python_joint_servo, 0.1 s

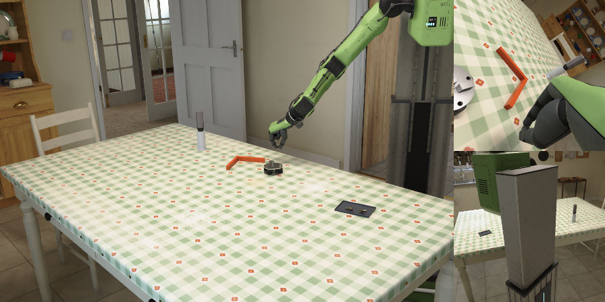R joints -1 42 65 -79 82, 289 -609 75, -29 -6 -95, -4 -100 7, 0, tips 16 35 125, 16 55 126, 7 44 67, -10 42 60. Torso joints 844. Base. Camera 2141 -300 686, -91 -26 -32, -26 96 -5
arm.servo_j([-0.021, 0.728, 1.136, -1.382, 1.435])
arm.gripper.move(0.000)
arm.move_thumb(0.016, 0.035, 0.125)
arm.move_index(0.016, 0.055, 0.126)
arm.move_middle(0.007, 0.044, 0.067)
arm.move_ring(-0.010, 0.042, 0.060)
torso.move(0.844)
base.move(0.000, 0.000, 0.000)

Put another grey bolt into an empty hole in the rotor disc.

arm.servo_j([0.037, 0.722, 1.107, -1.324, 1.521])
arm.move_thumb(0.016, 0.041, 0.123)
arm.move_index(0.017, 0.050, 0.123)
arm.move_ring(-0.010, 0.041, 0.060)
